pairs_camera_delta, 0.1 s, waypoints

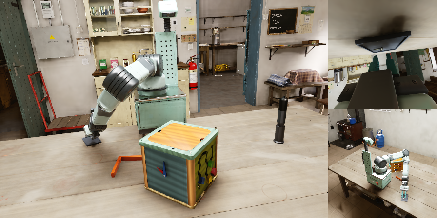R -399 132 1222, -42 32 85, -83 24 -50, 24. Camera 536, -6 -94 -33

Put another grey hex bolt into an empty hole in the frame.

position x=+0 y=+1 z=+0 rotation rx=-0.2 ry=+0.2 rz=+0.2 grip=-11
